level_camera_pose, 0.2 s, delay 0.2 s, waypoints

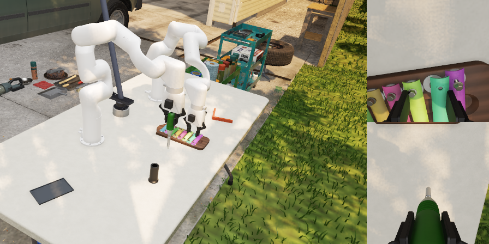R 38 760 1353, 2 100 4, 90 0 -43, 35. L 176 963 1606, 0 100 0, 82 0 -57, 49. Camera 1010, 6 49 87, 99 -12 0
R510690588502600504590500457035 L544741651500600500582500443049

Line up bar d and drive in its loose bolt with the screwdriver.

R510690588502600504590500457026 L544742651500600500582500443043
